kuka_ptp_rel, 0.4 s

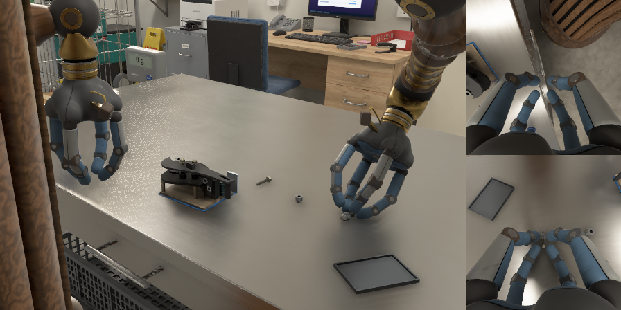R joints 58 55 -100 44 91 -94 -16, 505 -481 27, -51 41 -75, 86 21 -47, 26, tips 0 -23 179, 23 0 179, 0 23 179, -23 0 179. L joints 52 34 -114 117 31 -101 71, 404 15 108, 0 0 -100, -100 3 0, 29, tips 0 24 179, 24 0 179, 0 -24 179, -23 1 179. Torso joints 515. Base. Camera -404 -375 488, 92 14 -37, 15 -99 1

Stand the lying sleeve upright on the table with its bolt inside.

R: PTP_REL {A1 -0.21, A2 -0.19, A3 0.08, A4 -0.58, A5 -0.10, A6 0.14, A7 -0.39}
R: GRIP(16.7)
R: SET_thumb({thumb_x 0.0, thumb_y 5.1, thumb_z 0.0})
R: SET_index({index_x -4.9, index_y 0.0, index_z 0.0})
R: SET_middle({middle_x 0.1, middle_y -4.2, middle_z -0.1})
R: SET_ring({ring_x 5.3, ring_y 0.9, ring_z -0.1})
L: GRIP(28.3)
